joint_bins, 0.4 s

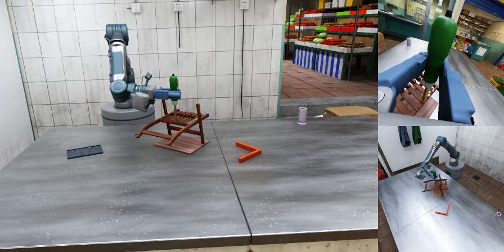R joints -8 43 88 96 77 49, 670 326 248, 11 99 -8, 99 -11 -1, 25. Torso joints 55. Base. Camera 1924 324 534, -95 3 -32, 5 100 -3

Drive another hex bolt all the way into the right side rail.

128 129 128 128 128 128 0 128 128 128 128
